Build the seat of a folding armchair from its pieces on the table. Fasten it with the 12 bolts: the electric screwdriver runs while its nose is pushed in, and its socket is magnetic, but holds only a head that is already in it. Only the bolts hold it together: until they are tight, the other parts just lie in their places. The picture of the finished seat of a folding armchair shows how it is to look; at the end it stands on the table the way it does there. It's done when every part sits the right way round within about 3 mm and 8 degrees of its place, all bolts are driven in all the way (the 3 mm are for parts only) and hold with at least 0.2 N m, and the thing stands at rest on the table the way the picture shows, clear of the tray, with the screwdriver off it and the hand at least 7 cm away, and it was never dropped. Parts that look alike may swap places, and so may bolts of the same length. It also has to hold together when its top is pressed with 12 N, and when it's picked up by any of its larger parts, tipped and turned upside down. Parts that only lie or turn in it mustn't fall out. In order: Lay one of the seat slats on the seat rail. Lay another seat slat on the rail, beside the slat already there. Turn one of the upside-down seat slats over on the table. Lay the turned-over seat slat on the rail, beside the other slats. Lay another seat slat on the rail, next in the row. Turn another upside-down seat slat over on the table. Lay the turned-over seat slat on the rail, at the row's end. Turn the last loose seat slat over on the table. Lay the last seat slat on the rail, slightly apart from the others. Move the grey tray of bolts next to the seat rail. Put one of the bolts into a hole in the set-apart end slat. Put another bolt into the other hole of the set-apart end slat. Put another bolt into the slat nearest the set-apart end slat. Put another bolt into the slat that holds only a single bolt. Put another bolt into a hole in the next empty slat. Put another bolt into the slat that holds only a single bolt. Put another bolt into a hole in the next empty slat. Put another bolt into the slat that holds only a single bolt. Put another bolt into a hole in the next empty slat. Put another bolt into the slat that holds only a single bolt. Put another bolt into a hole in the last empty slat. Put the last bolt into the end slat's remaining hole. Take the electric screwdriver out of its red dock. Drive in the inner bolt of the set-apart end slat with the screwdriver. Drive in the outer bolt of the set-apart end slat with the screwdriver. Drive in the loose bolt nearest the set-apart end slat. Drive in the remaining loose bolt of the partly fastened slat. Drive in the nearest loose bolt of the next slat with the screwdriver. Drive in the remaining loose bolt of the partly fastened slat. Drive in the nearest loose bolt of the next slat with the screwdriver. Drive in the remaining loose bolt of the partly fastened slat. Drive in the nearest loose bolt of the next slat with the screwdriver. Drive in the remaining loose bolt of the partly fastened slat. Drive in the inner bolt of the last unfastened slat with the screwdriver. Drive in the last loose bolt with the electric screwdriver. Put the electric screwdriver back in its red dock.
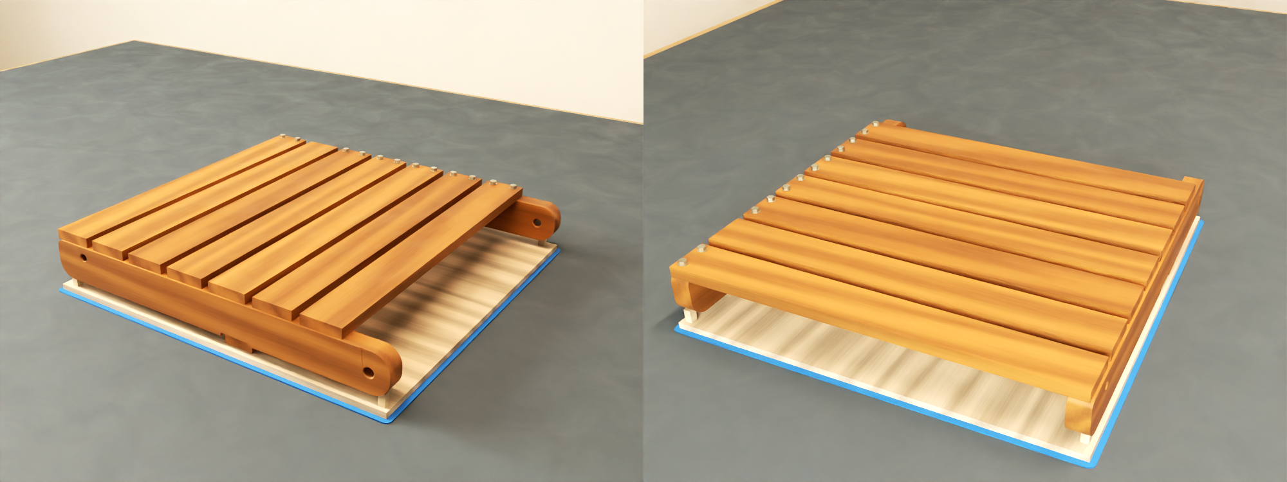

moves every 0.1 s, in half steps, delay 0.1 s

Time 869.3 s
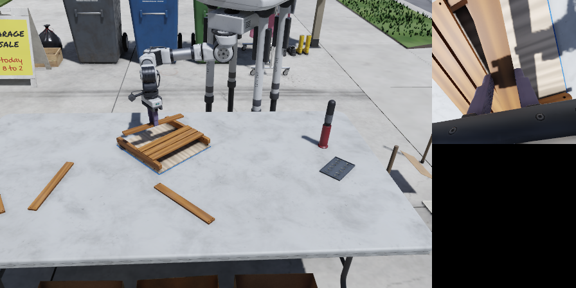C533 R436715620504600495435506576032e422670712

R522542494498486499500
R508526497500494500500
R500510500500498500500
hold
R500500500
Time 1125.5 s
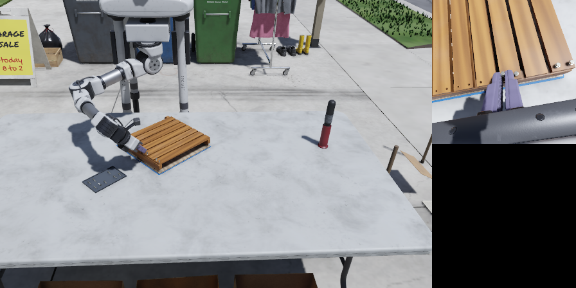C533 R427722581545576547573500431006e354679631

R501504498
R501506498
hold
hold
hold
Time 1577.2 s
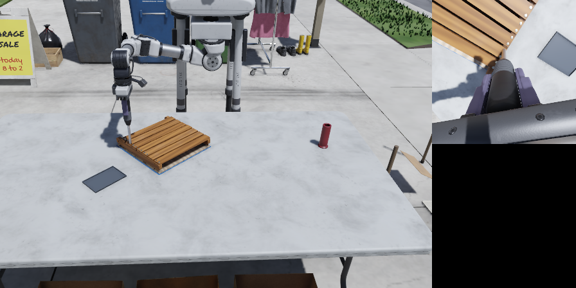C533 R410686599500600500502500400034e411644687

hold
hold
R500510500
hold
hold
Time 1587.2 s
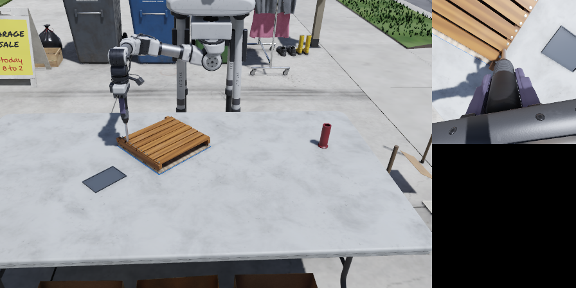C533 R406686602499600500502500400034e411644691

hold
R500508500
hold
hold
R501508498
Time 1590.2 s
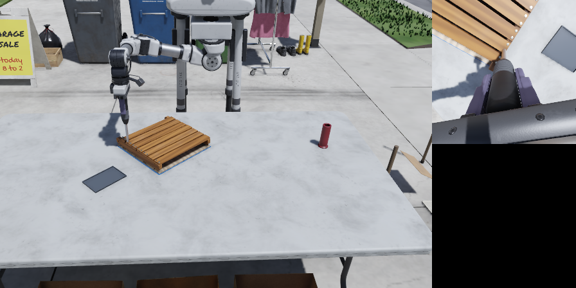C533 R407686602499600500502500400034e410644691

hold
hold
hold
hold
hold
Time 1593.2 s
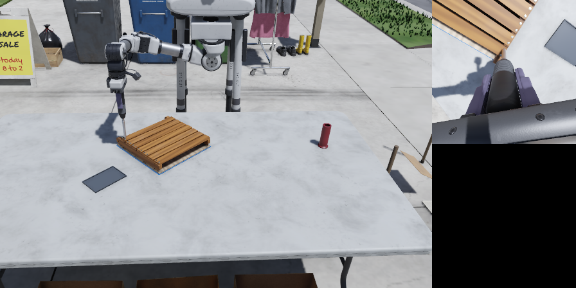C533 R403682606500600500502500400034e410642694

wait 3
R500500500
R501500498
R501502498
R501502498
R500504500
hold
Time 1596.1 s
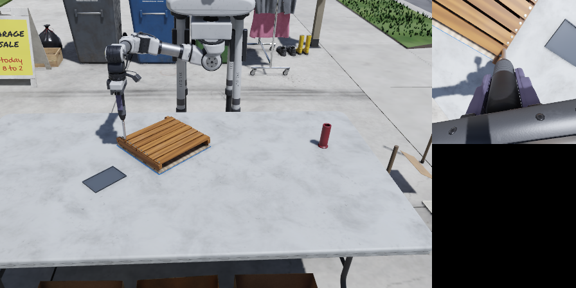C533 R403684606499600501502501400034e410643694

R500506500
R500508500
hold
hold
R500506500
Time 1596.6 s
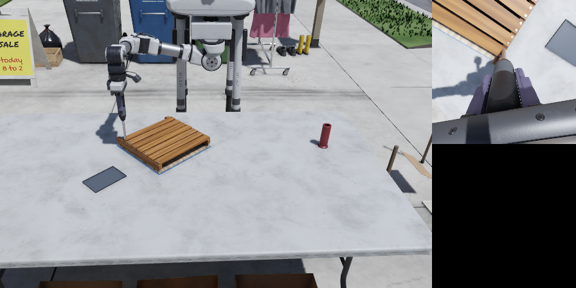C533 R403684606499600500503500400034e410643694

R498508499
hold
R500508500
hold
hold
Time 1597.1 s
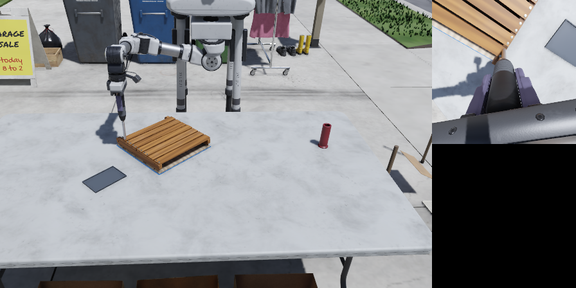C533 R403685606499600500503500400034e410644694

R498508499
hold
hold
R500508500
hold
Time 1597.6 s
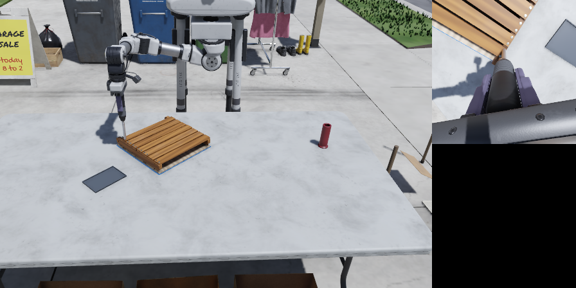C533 R403685606500600500503500400034e410644694

R500510500
hold
hold
hold
hold
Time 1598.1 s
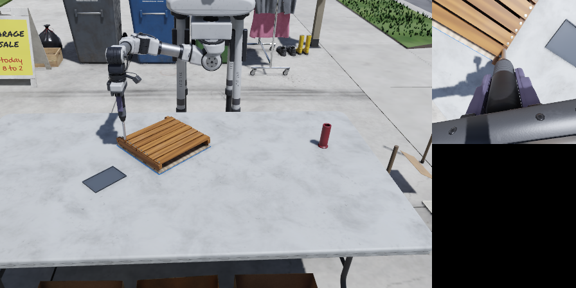C533 R403685606499600500503500400034e410644694

hold
hold
R500510500
hold
hold
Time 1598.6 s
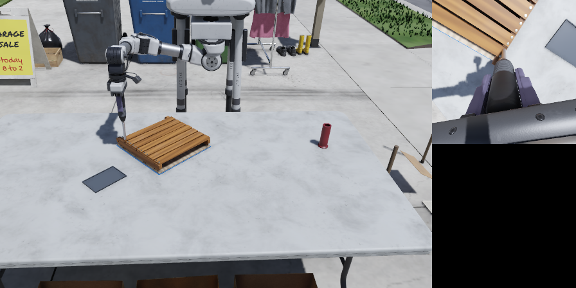C533 R403686606499600500503500400034e410644694

hold
hold
hold
hold
R498510499
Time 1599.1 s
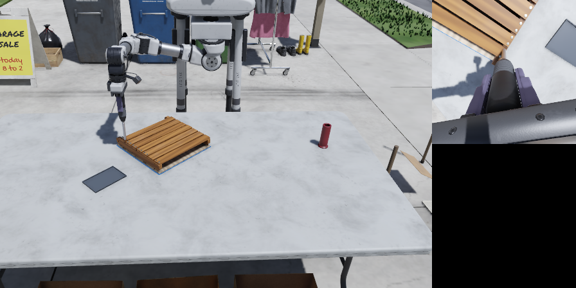C533 R403686606499600500503500400034e410644694

hold
hold
hold
hold
hold
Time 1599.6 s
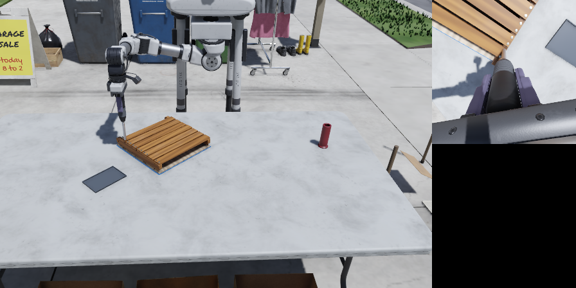C533 R403686606499600500503500400034e410644694

R500510500
hold
hold
hold
hold
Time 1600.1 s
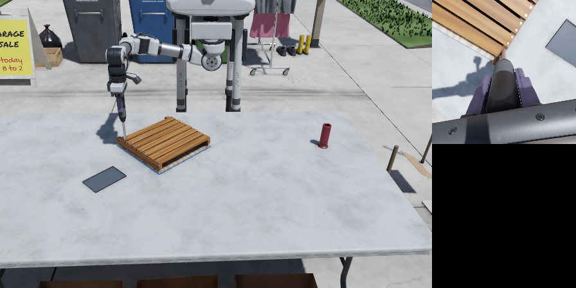C533 R403686606499600500503500400034e410644694

hold
hold
R500510500
hold
hold
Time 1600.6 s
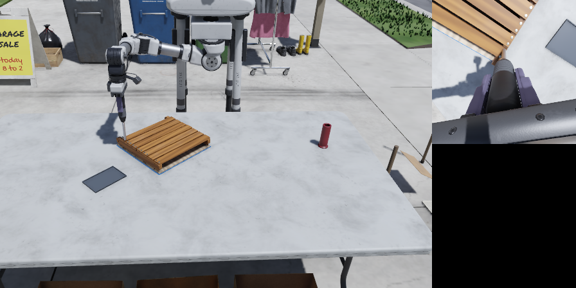C533 R403686606499600500503500400034e410644694

hold
hold
hold
R498510499
hold
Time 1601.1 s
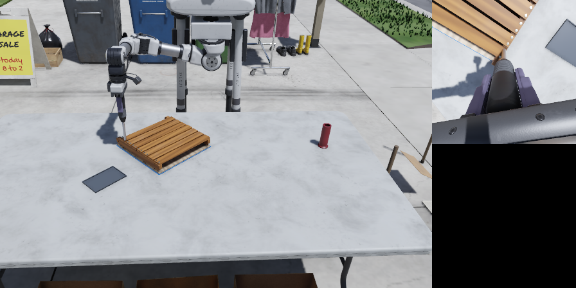C533 R403686606499600500503500400034e410644694

hold
hold
hold
hold
hold
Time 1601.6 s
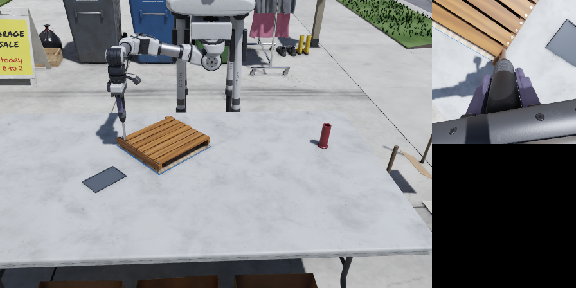C533 R403686606499600500503500400034e410644694

hold
hold
hold
hold
hold
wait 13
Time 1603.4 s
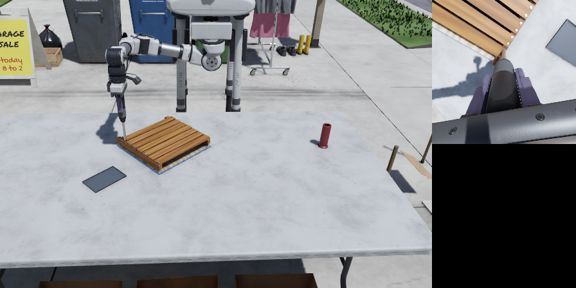C533 R403686606499600500503500400034e410644694

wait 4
R501504498
R501498498
R500488500
R498480504
R492476510
R484480517
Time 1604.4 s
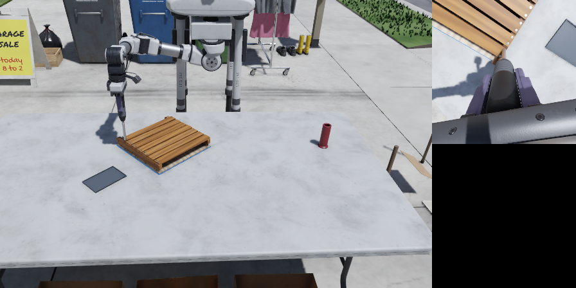C533 R403685606500600500503500400034e410643694

R483492515
R487500510
R495500507
hold
hold
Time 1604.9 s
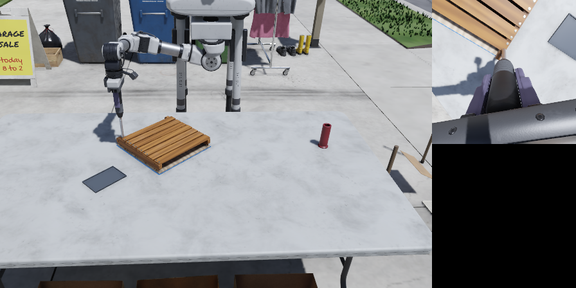C533 R399683609500600500502500400034e410643697

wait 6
R498500499
R498502499
R500504500
R499502502
R499502502
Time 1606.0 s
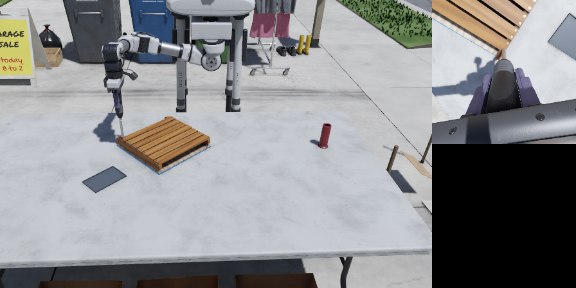C533 R399683609500600500502500400034e410643697

R500502500
R501504498
hold
hold
hold
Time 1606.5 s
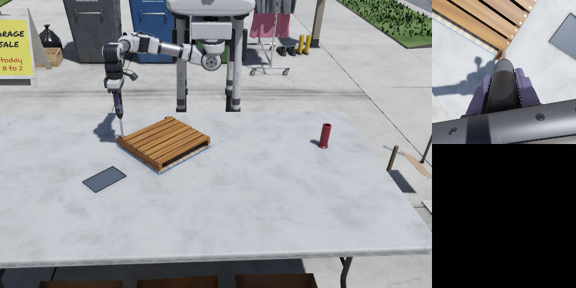C533 R399684609499600501502501400034e410643696

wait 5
R500506500
hold
R500508500
hold
R500508500
R500508500
R500508500
hold
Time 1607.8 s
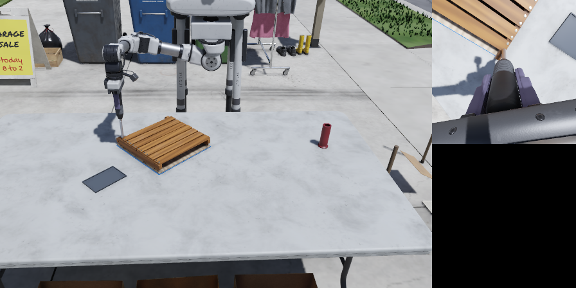C533 R399684609499600500503500400034e409644697

hold
R498508499
hold
R500508500
R500510500
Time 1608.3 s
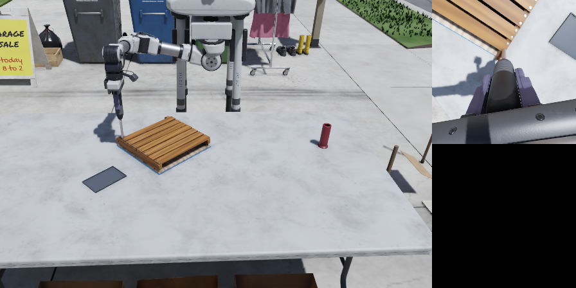C533 R399685609500600500503500400034e409644697

hold
hold
hold
R500510500
hold
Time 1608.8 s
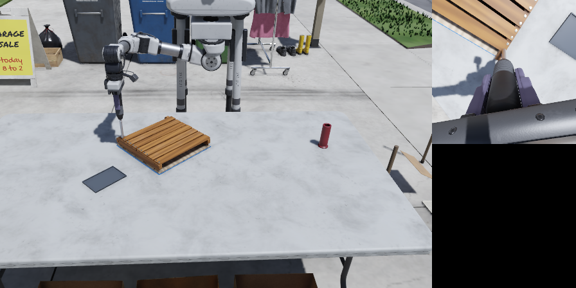C533 R399685609499600500503500400034e409644697

hold
hold
hold
R498510499
hold
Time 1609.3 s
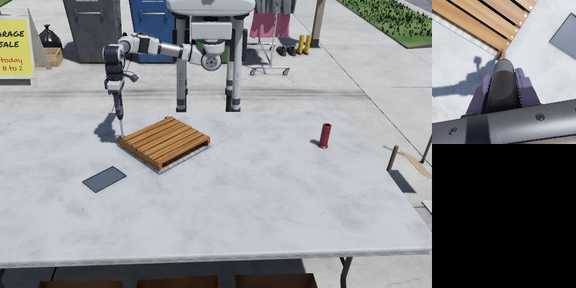C533 R399685609499600500503500400034e409644697

hold
R500510500
hold
hold
hold
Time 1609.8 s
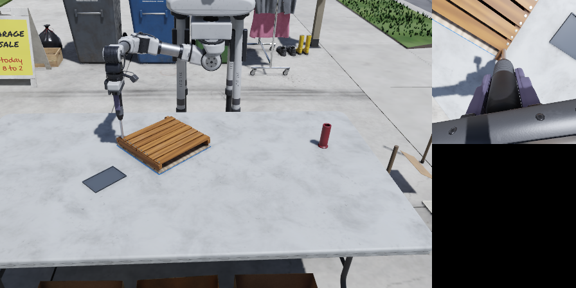C533 R399686609499600500503500400034e409644697

R500510500
hold
R498510499
R498510499
hold
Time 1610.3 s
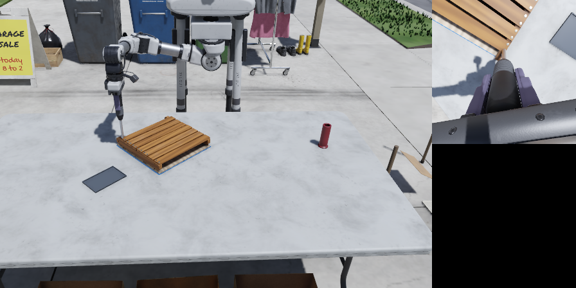C533 R399686609499600500503500400034e409644697

R500510500
hold
hold
R498510499
hold
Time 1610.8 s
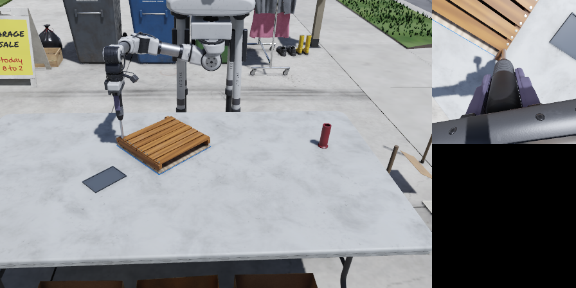C533 R399686609499600500503500400034e409644697

R500510500
hold
R500510500
hold
hold
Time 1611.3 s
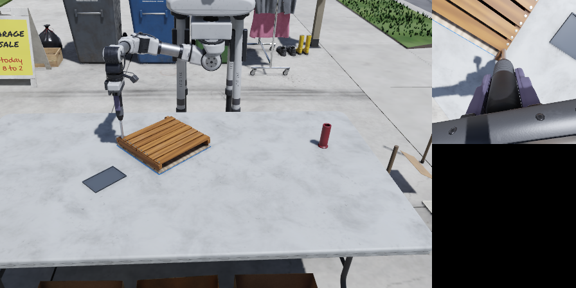C533 R399686609499600500503500400034e409644697

R498512499
hold
hold
hold
hold
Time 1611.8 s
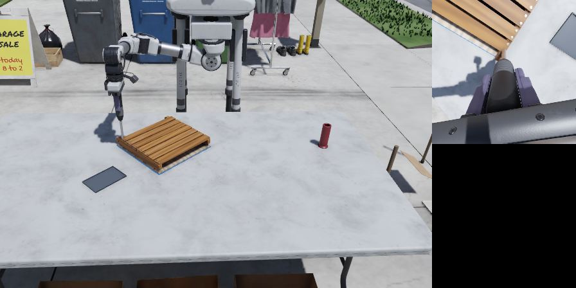C533 R399686609499600500503500400034e409645697

hold
hold
hold
R500510500
hold
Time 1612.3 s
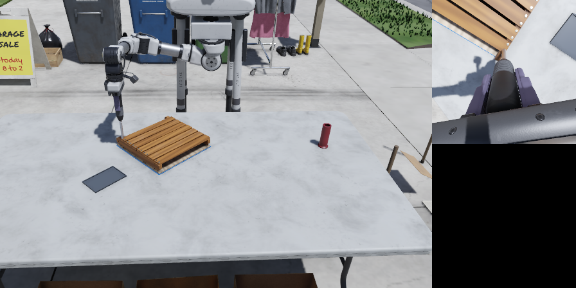C533 R399686609499600500503500400034e409645697

hold
hold
hold
R500512500
hold
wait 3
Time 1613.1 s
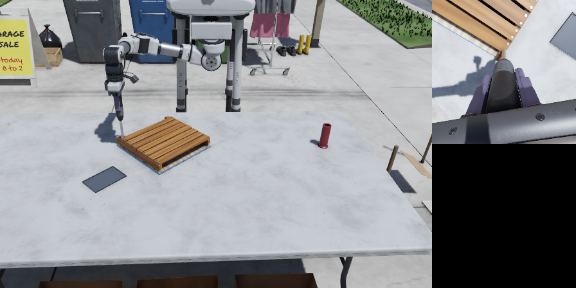C533 R399686609499600500503500400034e409645697

hold
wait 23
R501506498
R501500498
R502490496
R502480494
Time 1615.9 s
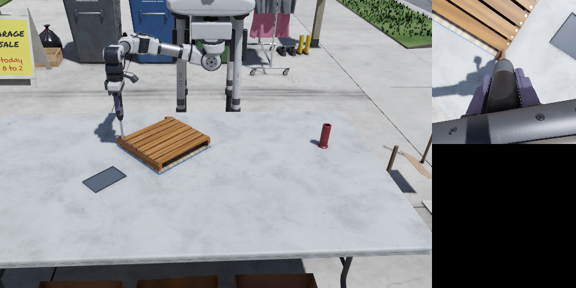C533 R399686609499600501503501400034e409644697

R508476490
R516476487
R518488488
R513496488
R509500493
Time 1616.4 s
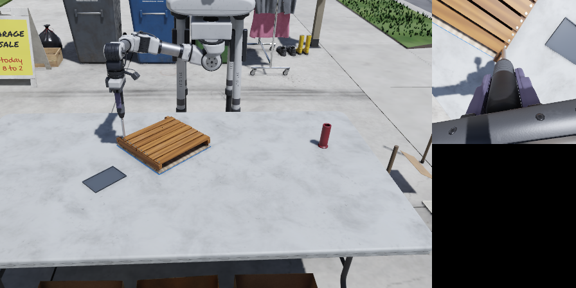C533 R402682606500600500502500400034e410642694

hold
hold
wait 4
R500500500
R497504501
R497508501
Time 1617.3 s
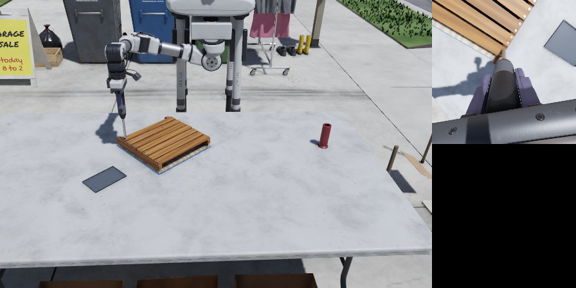C533 R403682605500600500502500400034e410643693

R497508501
R499508502
R499510502
R500510500
R500510500
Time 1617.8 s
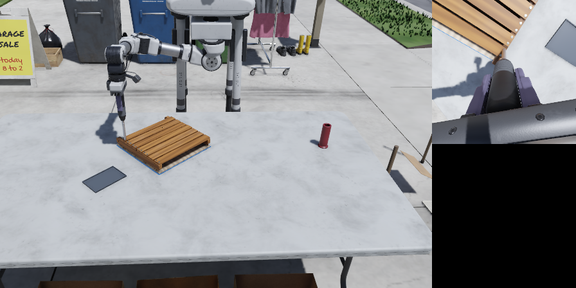C533 R403685606500600500503500400034e410644694

R500512500
hold
hold
hold
R500508500
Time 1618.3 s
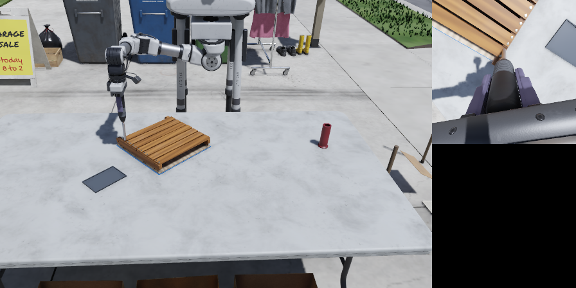C533 R403686606500600500503500400034e410644694

R500510500
hold
hold
hold
R498510499
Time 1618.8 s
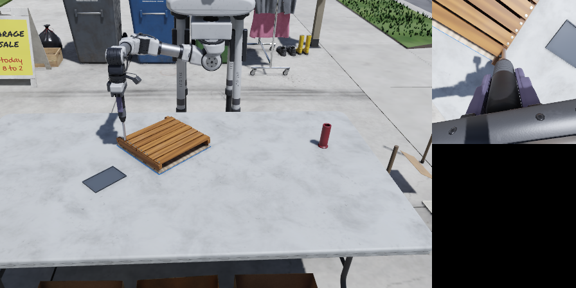C533 R403686606499600500503500400034e410644694

hold
hold
hold
hold
hold
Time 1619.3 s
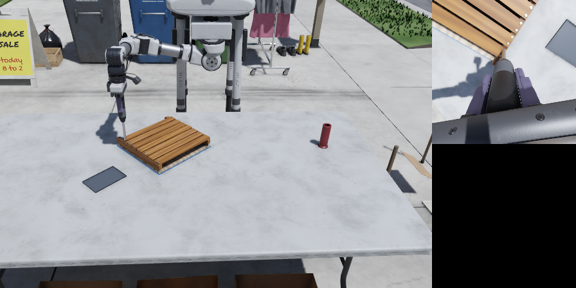C533 R403686606500600500503500400034e410644694

hold
hold
hold
hold
hold
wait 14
